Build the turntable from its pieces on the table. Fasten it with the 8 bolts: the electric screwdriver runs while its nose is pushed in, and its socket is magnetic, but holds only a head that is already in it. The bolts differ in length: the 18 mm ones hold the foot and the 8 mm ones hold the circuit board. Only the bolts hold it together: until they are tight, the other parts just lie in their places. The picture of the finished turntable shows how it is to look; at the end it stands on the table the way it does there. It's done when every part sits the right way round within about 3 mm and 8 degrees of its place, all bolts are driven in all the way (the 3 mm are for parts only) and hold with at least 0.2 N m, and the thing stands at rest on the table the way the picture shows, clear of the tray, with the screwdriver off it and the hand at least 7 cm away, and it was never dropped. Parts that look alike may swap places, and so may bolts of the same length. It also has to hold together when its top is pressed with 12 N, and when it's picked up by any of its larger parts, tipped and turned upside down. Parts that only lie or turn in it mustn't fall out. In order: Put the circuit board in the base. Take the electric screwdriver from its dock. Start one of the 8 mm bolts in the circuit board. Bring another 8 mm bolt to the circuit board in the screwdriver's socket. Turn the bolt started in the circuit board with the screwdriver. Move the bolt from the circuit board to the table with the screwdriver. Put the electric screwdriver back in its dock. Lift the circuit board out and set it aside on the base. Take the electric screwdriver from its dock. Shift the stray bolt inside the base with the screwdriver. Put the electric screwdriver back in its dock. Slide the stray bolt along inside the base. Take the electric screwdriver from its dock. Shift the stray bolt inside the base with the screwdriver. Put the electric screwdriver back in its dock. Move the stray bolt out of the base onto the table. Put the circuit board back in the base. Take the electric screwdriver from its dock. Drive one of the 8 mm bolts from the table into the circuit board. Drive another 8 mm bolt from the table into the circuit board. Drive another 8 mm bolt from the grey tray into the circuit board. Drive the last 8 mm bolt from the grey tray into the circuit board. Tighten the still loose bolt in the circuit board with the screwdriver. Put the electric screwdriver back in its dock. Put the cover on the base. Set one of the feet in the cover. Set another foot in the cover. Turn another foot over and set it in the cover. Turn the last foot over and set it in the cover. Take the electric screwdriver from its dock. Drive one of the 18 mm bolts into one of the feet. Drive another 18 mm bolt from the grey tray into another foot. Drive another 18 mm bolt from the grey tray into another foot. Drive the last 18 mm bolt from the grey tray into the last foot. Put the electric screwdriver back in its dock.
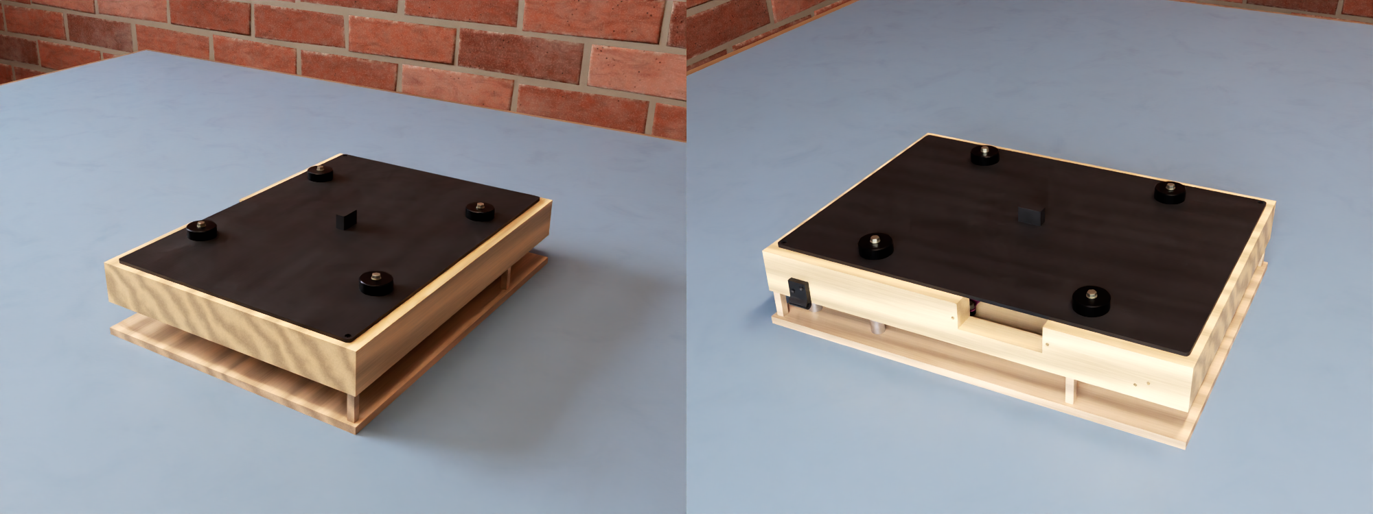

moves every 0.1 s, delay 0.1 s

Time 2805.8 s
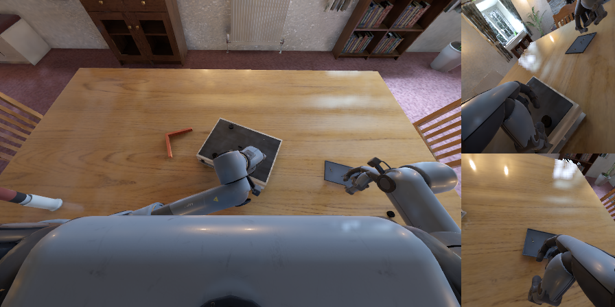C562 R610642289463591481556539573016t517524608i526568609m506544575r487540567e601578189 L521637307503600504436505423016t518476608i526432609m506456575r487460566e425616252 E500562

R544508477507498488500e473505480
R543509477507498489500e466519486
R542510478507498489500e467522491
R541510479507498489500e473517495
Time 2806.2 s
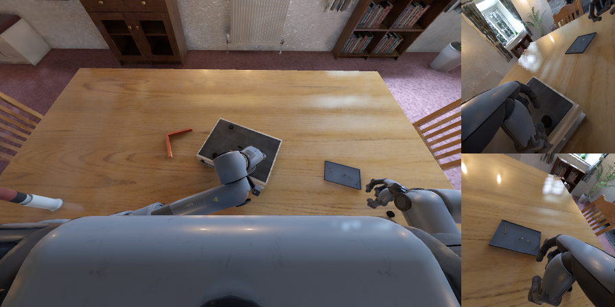C562 R630647279479597490559521578016t517524608i526568609m506544575r487540567e589584182 L521637307503600504437505423016t518476608i526432609m506456575r487460566e424616252 E500562

R540509480507498489500
R538508480506498489500e488503496
R535506481506499490500e488509500
R527504486505499493500
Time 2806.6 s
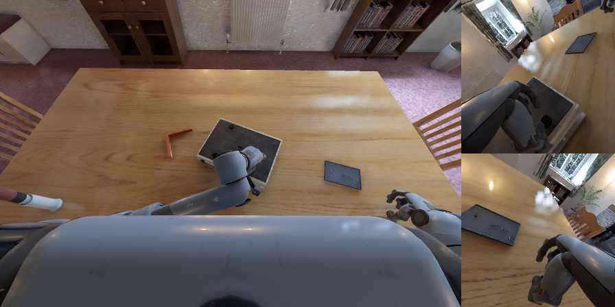C562 R649651270495600500558503581016t517524608i526568609m506544575r487540567e582587181 L521637307503600504437505423016t518476608i526432609m506456575r487460566e424616252 E500562

R517502492503499496500
R509501497501500498500
hold
hold
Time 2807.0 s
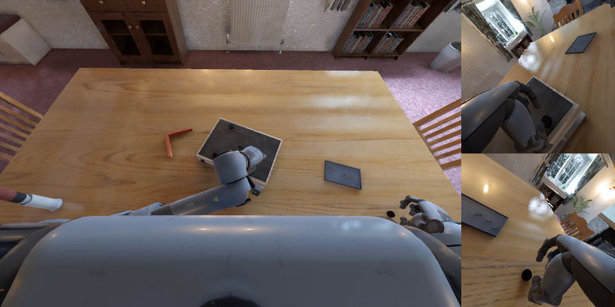C562 R656651267500600504557497582016t517524608i526568609m506544575r487540567e582586181 L521637307503600504437505423016t518476608i526432609m506456575r487460566e424616252 E500562

hold
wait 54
R500501500
R500505500
R500510500
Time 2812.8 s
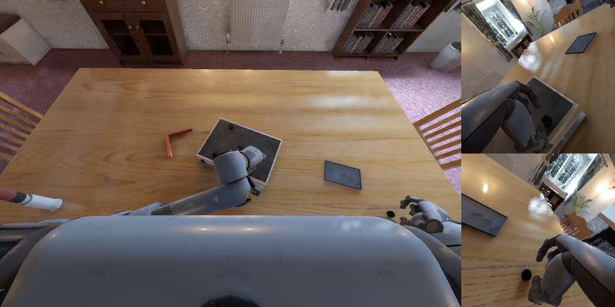C562 R656652267500600504558497582016t517524608i526568609m506544575r487540567e582587181 L521637307503600504437505423016t518476608i526432609m506456575r487460566e425616252 E500562

R500516501
R500518502
R500516502
R499513501
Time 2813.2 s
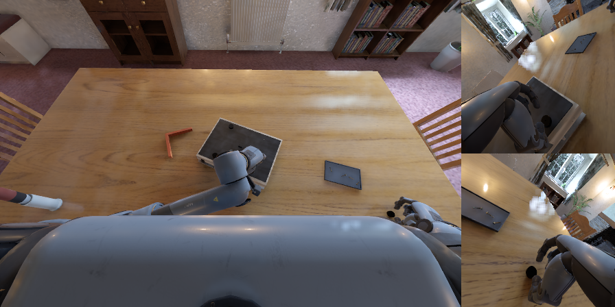C562 R656659268500600503558497582016t517524608i526568609m506544575r487540567e582590183 L521637307503600504437505423016t518476608i526432609m506456575r487460566e424616252 E500562

R500509501
R500506500
R500503500
R499502500
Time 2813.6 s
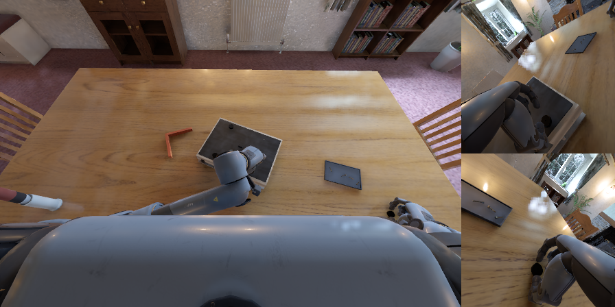C562 R656662268500600504558497582015t517524608i526568609m506544575r487540567e582591184 L521637307503600504437505423016t518476608i526432609m506456575r487460566e425616252 E500562

hold
Rt500499500
hold
R500501500
hold
R500500500t501499501
R500498500
R500497501
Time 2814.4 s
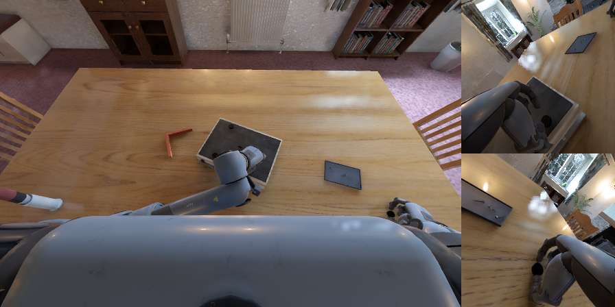C562 R655662268500600503558497582016t518524608i526568609m506544575r487540567e582591184 L521637307503600504437505423016t518476608i526432609m506456575r487460566e424616252 E500562

hold
hold
Rt499500500
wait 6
Rt500501500i500498500
Rt500505500i499495500
